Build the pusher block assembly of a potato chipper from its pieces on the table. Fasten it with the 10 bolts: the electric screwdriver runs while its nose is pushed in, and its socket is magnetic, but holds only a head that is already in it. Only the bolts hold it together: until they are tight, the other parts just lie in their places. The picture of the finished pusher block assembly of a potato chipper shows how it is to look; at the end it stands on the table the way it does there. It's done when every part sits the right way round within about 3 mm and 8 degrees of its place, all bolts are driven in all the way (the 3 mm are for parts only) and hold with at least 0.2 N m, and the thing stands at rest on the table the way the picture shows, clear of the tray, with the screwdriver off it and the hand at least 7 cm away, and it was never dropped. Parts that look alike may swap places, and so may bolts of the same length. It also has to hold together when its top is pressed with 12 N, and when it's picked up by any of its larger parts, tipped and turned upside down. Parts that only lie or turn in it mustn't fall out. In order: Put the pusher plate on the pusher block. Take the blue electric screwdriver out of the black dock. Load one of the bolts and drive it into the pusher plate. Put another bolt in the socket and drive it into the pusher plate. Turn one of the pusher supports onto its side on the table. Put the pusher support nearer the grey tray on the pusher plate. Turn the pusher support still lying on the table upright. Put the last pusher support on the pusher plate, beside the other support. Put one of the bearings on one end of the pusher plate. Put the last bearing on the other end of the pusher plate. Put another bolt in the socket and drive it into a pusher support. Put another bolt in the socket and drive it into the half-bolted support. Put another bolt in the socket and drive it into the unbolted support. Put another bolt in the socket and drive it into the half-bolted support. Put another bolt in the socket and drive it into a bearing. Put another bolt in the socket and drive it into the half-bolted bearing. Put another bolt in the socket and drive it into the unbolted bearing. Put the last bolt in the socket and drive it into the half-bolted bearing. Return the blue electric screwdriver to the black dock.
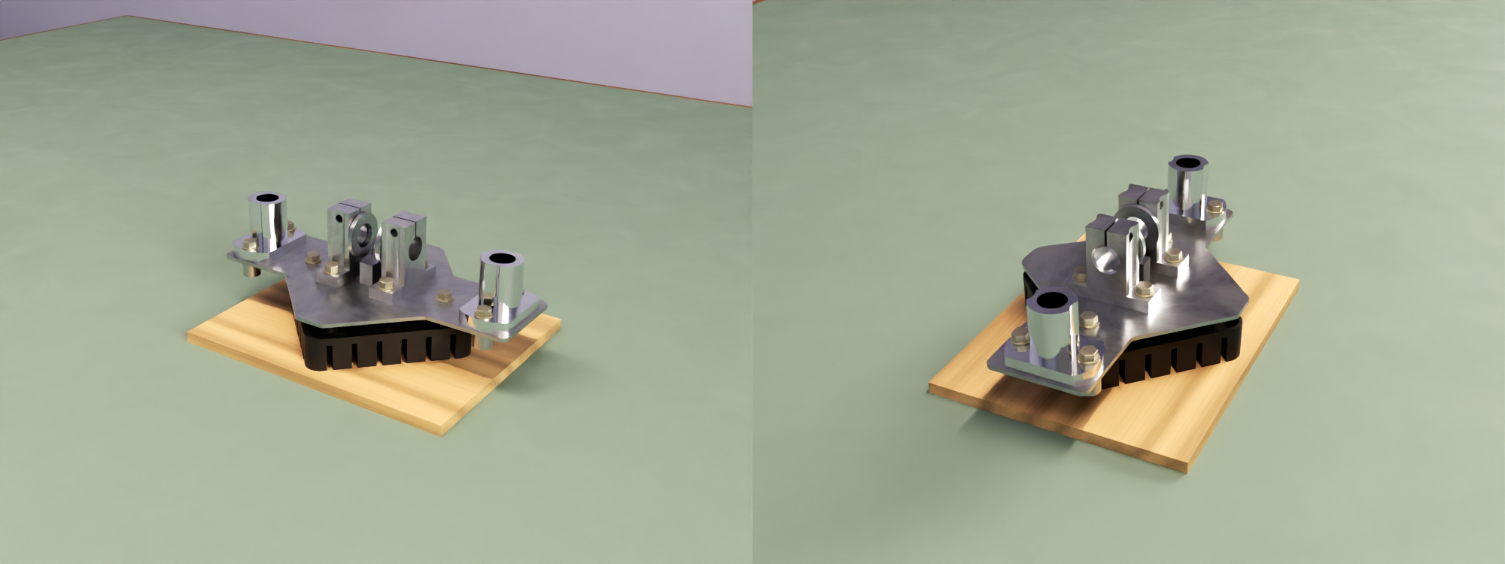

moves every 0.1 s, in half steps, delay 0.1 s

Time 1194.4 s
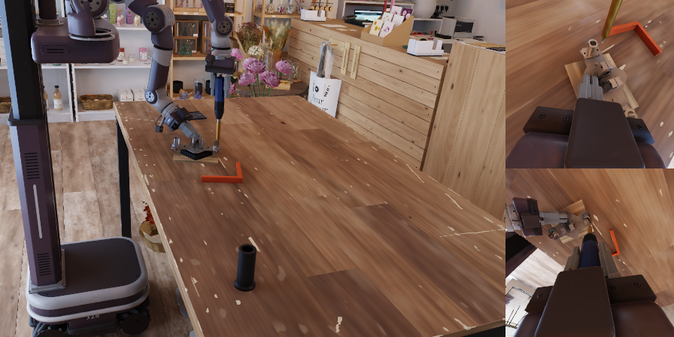C524 R479612642501600504599500484034e444495630 L462656656573558463454500411003e422554677

R496504501
R499498501
hold
hold
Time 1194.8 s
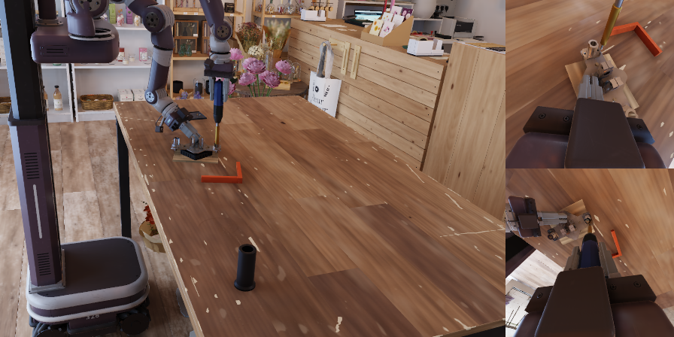C524 R479613642501600504599500484034e444496630 L462656656573557463454500411003e422555677

hold
hold
hold
hold
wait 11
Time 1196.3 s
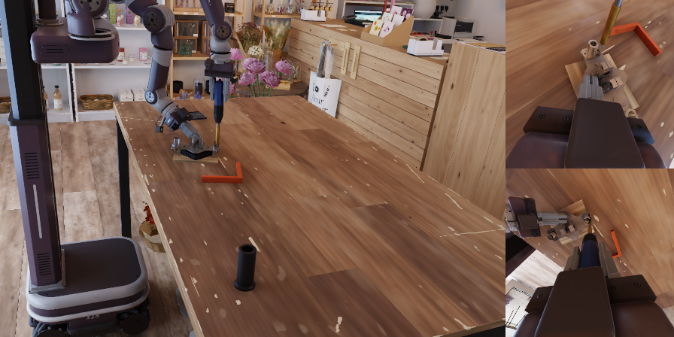C524 R479613642501600504599500484034e444496630 L462656656573557463454500411003e422555677

hold
hold
hold
hold
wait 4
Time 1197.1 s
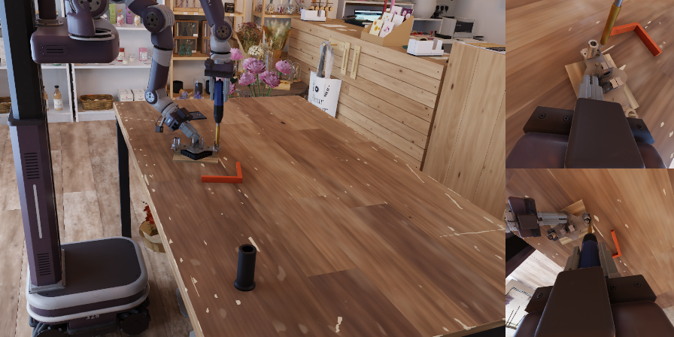C524 R479613642501600504599500484034e444496630 L462656656573557463454500411003e422555677

hold
hold
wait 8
R496496504
R496496507
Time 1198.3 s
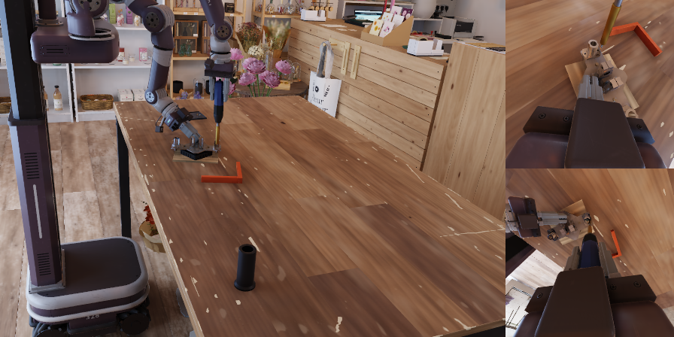C524 R479613642501600504599500484034e444496630 L462656656573557463454500411003e422555677

R497498508
R500498508
R500500506
R499504504
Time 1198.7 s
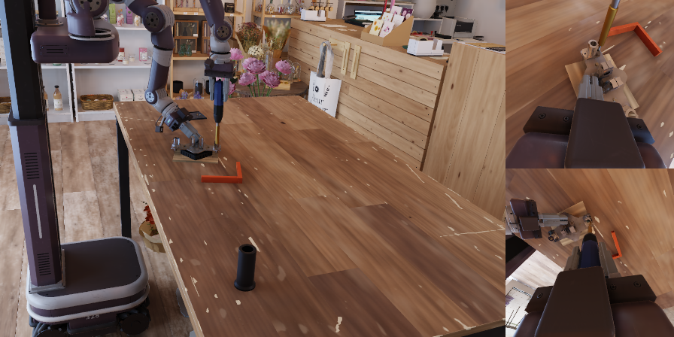C524 R479614644501600504599500484034e444497631 L462656656573557463454500411003e422555677

R496506501
R496504501
R497506500
R497508500
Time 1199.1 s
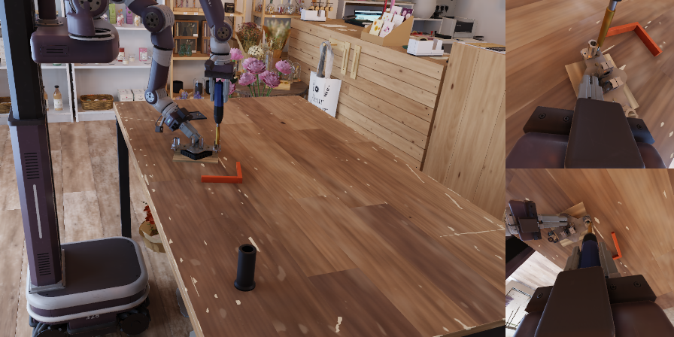C524 R479615644501600504599499484034e445498631 L462656656573557463454500411003e422555677

R497510500
R497510500
R497502500
R497502500
